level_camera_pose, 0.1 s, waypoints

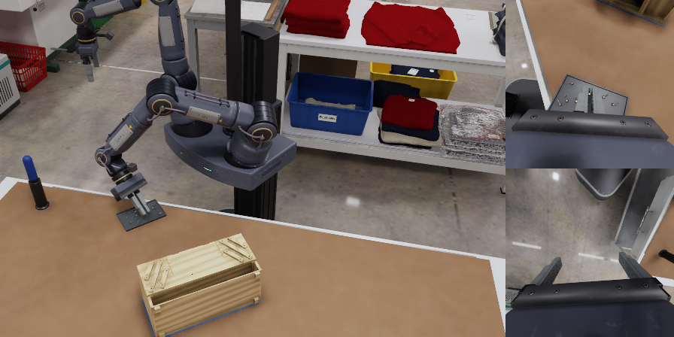R -594 875 1709, 0 100 0, 8 0 -100, 110. L -350 1153 1232, 53 72 -45, -65 0 -76, 6. Base. Camera 1186, 1 62 79, 100 -2 0
R352719677500600500508500400110 L413788558553572455435500424006 B500500500

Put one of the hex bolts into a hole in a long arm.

L415780556554571454435500424000
